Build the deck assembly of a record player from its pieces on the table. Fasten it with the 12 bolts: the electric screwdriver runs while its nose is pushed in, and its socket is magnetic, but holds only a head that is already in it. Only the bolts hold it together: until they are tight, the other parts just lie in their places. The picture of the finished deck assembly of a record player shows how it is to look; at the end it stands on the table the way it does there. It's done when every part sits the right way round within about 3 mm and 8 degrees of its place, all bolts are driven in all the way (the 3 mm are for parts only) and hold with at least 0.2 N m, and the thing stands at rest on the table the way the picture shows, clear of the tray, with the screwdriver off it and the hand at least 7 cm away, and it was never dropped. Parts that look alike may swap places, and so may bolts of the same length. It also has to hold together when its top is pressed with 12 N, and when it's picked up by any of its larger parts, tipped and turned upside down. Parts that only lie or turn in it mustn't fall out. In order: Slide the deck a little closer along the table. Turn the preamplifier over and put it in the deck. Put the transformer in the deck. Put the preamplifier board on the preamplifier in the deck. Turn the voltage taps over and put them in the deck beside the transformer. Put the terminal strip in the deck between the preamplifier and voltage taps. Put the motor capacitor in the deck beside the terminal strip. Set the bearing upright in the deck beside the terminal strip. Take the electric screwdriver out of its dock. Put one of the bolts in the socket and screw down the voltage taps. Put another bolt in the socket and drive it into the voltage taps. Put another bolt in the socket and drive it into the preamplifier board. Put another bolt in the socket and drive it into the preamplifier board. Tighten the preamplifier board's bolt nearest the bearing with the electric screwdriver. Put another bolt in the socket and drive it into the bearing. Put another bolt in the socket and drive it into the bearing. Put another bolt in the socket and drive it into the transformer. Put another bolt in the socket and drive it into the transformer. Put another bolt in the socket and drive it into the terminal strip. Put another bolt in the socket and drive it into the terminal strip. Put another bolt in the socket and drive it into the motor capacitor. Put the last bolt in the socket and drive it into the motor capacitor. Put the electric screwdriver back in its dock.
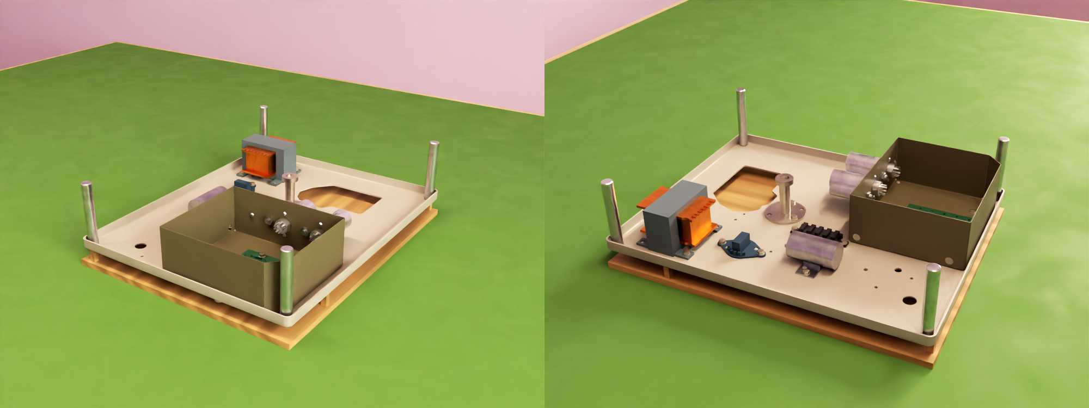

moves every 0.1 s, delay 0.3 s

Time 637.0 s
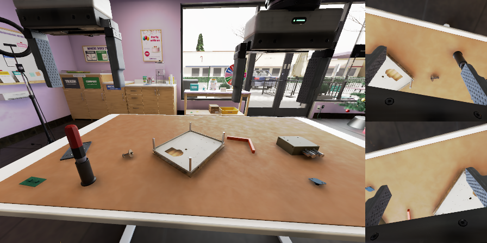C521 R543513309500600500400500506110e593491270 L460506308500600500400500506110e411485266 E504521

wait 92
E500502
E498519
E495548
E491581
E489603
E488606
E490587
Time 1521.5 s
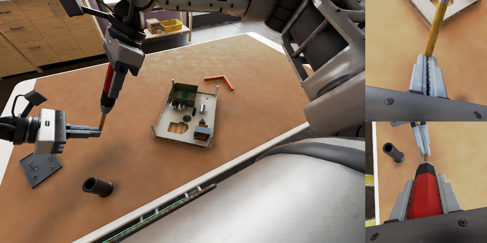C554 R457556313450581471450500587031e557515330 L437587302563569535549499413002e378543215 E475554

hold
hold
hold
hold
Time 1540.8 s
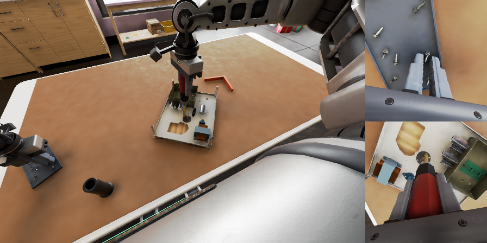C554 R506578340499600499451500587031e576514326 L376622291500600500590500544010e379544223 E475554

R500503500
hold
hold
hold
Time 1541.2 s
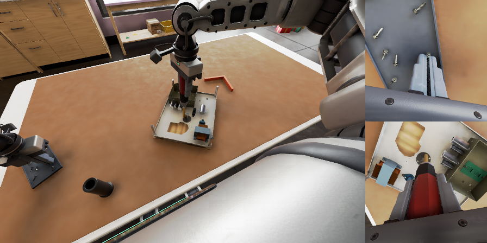C554 R506579340499600499451500587031e576515326 L376622291500600500590500544002e379544223 E475554

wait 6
R500499500499500499500
hold
R500501499 L500499499
R500504499 L500493499
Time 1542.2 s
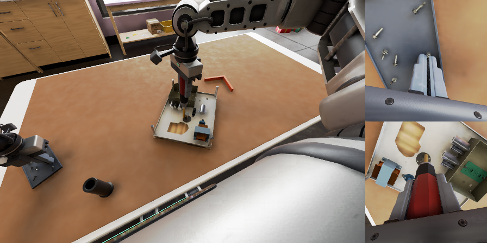C554 R505580340499600499451501587031e576515326 L376622291500600500590500544002e379544223 E475554

R501507499 L502487500501502500500
R501508500 L507484502503505499500
R501507500 L513485503506509498500
L521486506510515497500
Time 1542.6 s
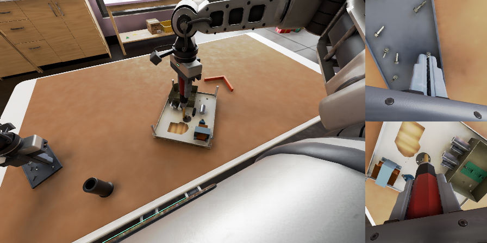C554 R505581340499600499451500587031e576515327 L377618291501600501591499542002e379543222 E475554

L528486508513521496500
L534485509514524495500
R501506499 L536484510515525495500
L536483510515525495500
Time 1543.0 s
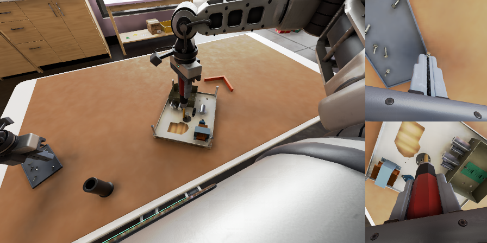C554 R505581340499600499451501587031e575516327 L385613293506599513597492522002e378541216 E475554

L535482509515525495500
R501507500 L536482509515525495500
L536482508515525495500
L536482508516525495500
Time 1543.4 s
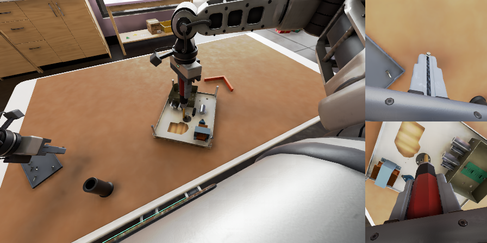C554 R505581340499600499451500587031e575516327 L400606296521593530597484483002e378540211 E475554

R501507500 L535483508516525495500
L535483507515526495500
L535483506515525495500
L535483504514524495500
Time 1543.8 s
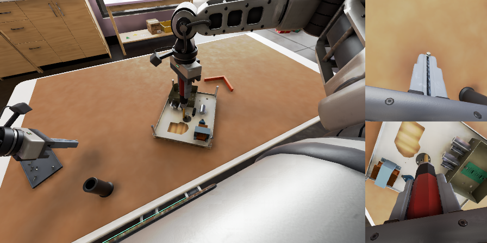C554 R505581340499600499451501587031e575516327 L415598299540583539583486445002e378541209 E475554

R501507499 L531485504513521496500
L524489503510516497500
R501507499 L516493502507511498500
L507497501503506499500
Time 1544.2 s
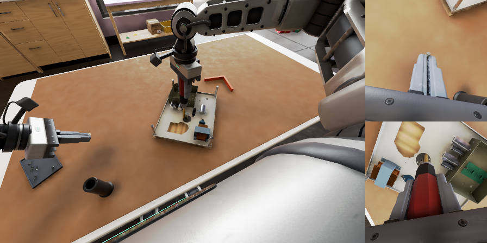C554 R505581340500600499451501587031e575516327 L429591301558572538558496418002e378543212 E475554

hold
R501508499
L500500500
hold
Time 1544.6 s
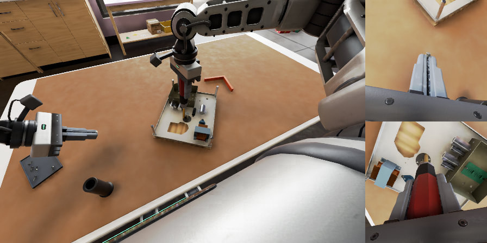C554 R505581340500600499451500587031e575516327 L434589302564568536549500413002e378544213 E475554

R501508500
hold
hold
hold
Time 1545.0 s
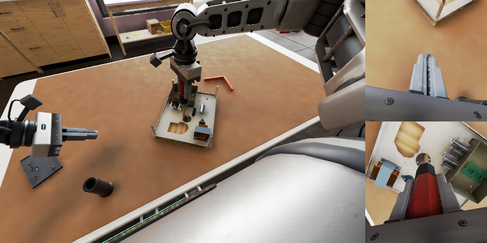C554 R505581340500600499451501587031e575516327 L434589302564568536549500413002e378544213 E475554

R501508499
R501508500
hold
hold
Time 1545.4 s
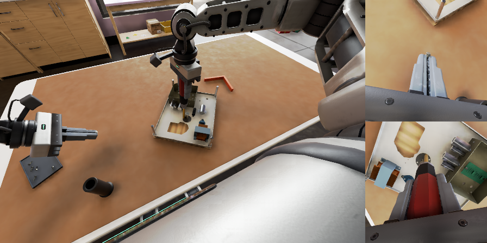C554 R505581340500600499451501587031e575516327 L434589302564568536549500413002e378544213 E475554

hold
R501508500
hold
R501509500
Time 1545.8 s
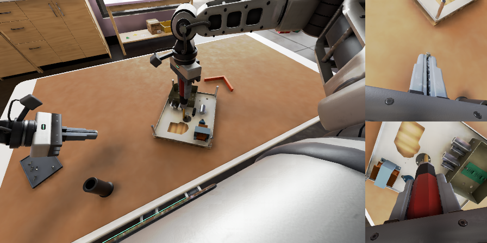C554 R505582340500600499451501587031e575516327 L434589302564568536549500413002e378544213 E475554

R500509499
hold
hold
hold
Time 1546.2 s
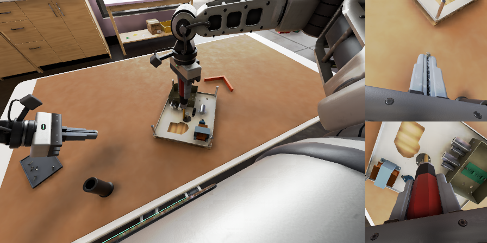C554 R505582340500600499451501587031e575516327 L434589302564568536549500413002e378544213 E475554

R501509500
hold
hold
hold
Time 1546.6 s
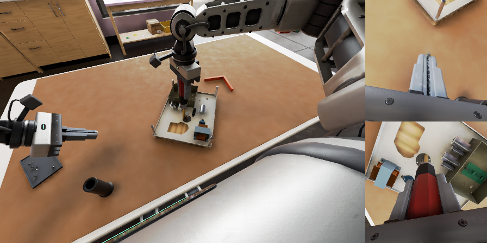C554 R505582340500600499450501587031e575516327 L434589302564568536549500413002e378544213 E475554

hold
hold
hold
hold
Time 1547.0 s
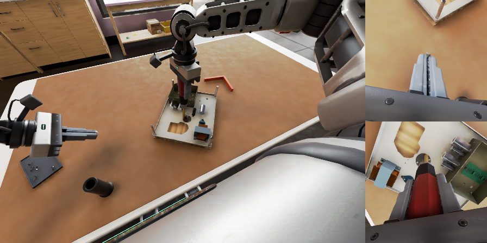C554 R505582340500600499451501587031e575516327 L434589302564568536549500413002e378544213 E475554

hold
hold
hold
hold
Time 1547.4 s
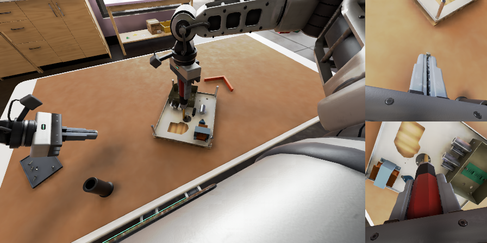C554 R505582340500600499450501587031e575516327 L434589302564568536549500413002e378544213 E475554

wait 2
R501505499
R501500499
R501494499
R501489500
R501478499
R500466498
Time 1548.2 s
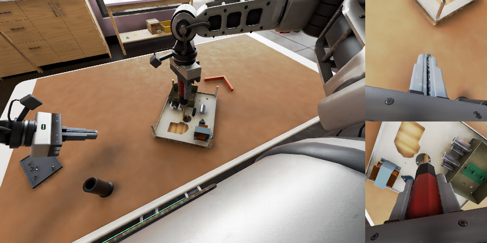C554 R505581340500600499450501587031e575516327 L434589301564568536549500413002e378544213 E475554

R495462496500500502500e500483496
R488462494498500504500 Le499497500
R479462489496500507500
R469464483494500511500
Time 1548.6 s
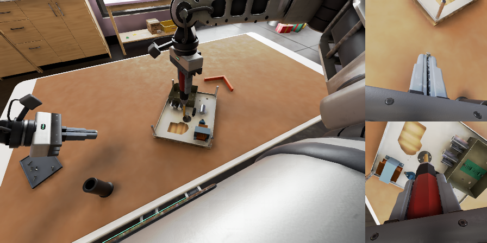C554 R505569339499600498451501587031e576511325 L434589301564568536549500413002e378544213 E475554

R460472477492500514500
R454484474491500517500
R451491473490500518500e486506505
R449492473489500519500
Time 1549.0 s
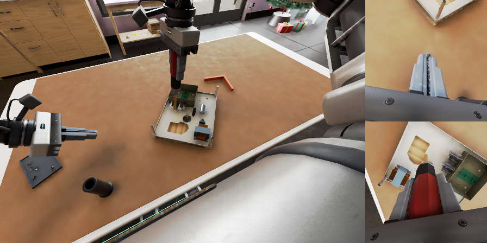C554 R495556333487599492451501587031e572507326 L434589301564568536549500413002e378543213 E475554

R453492475490500517500
R460494477492501514500
R466499481495501510500
R470504485497500507500e483504503
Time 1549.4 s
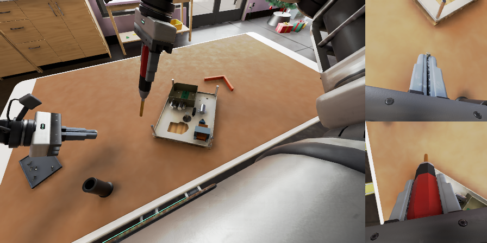C554 R474551322462590477450501587031e565510328 L434589301564568536549500413002e378543213 E475554

R476509489498500505500
R484512491
R492510494499500501500
R497504497
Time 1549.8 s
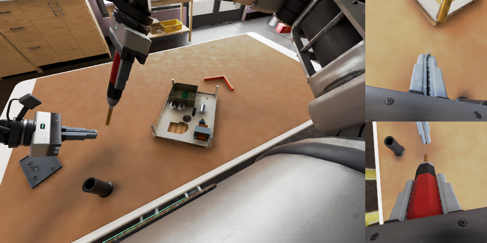C554 R460552315451582472450500587031e558513330 L434589301564568536549500413002e378543213 E475554

R499500500
hold
hold
R501499500500500501500
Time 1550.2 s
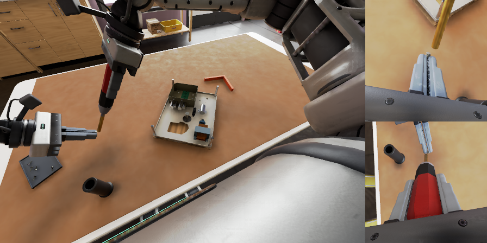C554 R456555313450581471451500587031e556514330 L434589301564568536549500413002e378543213 E475554

hold
hold
R500499500
hold
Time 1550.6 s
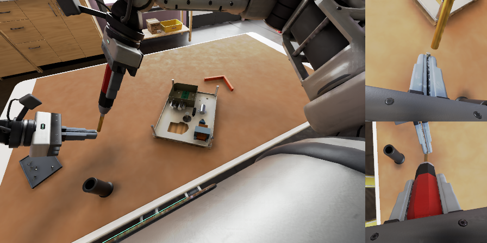C554 R456555313449581471451500587031e556514330 L434589301564568536549500413002e378543213 E475554

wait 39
L502500500
L504499499
L505499499
L504498499
L503498500
L502498500
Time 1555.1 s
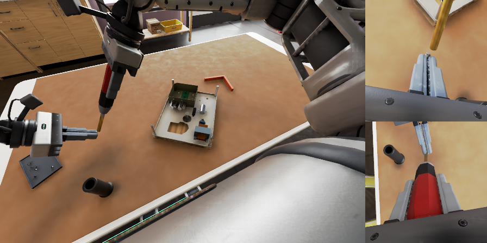C554 R456555313449581471451500587031e556514330 L435588301564569536549500413002e378543213 E475554

L502498500
hold
L502498500
L502497501
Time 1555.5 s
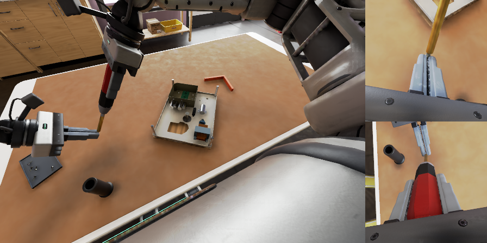C554 R456555313449581471451500587031e556514330 L436588301564568536549500413002e378543213 E475554

L503496502
L503495502
L503494502
L504494502
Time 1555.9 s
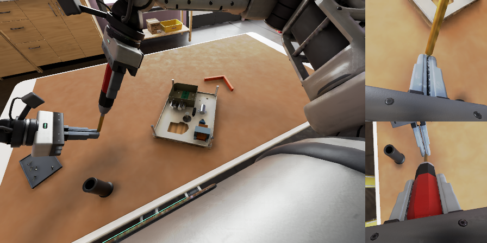C554 R457555313449581471451500587031e556514330 L436587301563569535549500413002e378543214 E475554

L504494502
L504495502
hold
hold
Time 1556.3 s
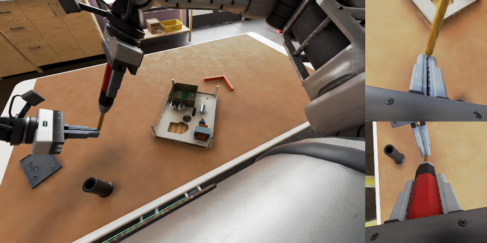C554 R457555313449581471451500587031e556514330 L437586302563569535549500413001e378543215 E475554

L502496501
hold
hold
hold
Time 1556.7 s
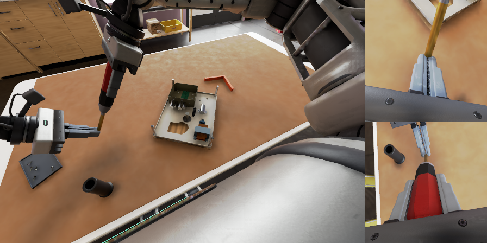C554 R457555313449581471450500587031e556514330 L437586302563569535549500413001e378543215 E475554

hold
hold
hold
hold
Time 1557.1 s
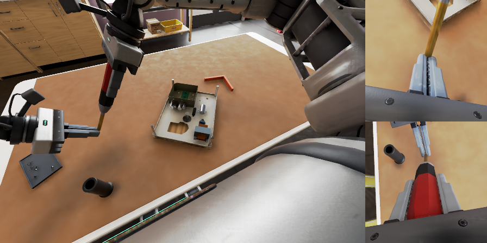C554 R457554313449581471450500587031e556514330 L437586302563569535549500413002e378543215 E475554

hold
hold
hold
hold
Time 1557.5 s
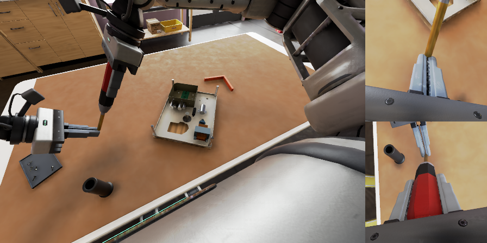C554 R457555313449581471450500587031e556514330 L437586302563569535549500413002e378543215 E475554

hold
hold
hold
hold
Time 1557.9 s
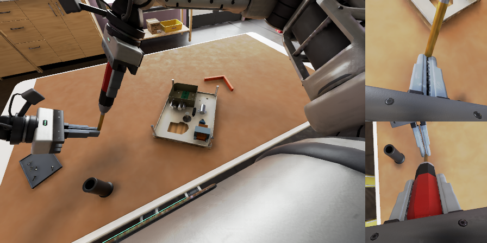C554 R457555313449581471450500587031e556514330 L437586302563569535549500413002e378543215 E475554

hold
hold
hold
hold
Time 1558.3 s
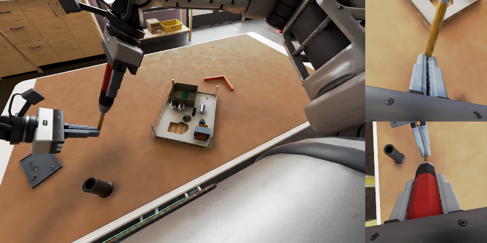C554 R457555313449581471450500587031e556514330 L437586302563569535549500413002e378543215 E475554

hold
hold
hold
hold
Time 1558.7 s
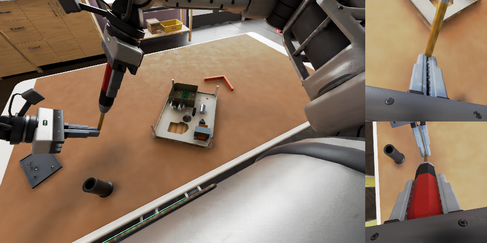C554 R457555313449581471450500587031e556514330 L437586302563569535549500413002e378543215 E475554

hold
hold
L503498501501500499514
L503498501501500499509
